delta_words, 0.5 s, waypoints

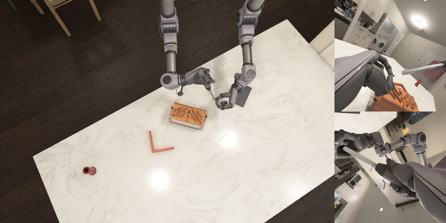R 215 986 431, 72 -38 -58, 65 9 75, 0, tips 63 97 78, 20 33 77, 5 29 63, -10 28 60, -27 40 71. L 256 1164 390, -94 24 -24, -20 16 97, 0, tips 16 -41 108, 21 -52 109, 5 -44 68, -12 -41 60, -27 -39 55. Base. Camera 1358, 0 96 29, 100 0 0

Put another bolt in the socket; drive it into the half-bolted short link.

R right 12 down 12 near 4 cw 2 tipleft 2t502498502i500501496m500501496r500501497l500500499 L up 1 ccw 2t501498499i500504497m500500500r500500500l500500499
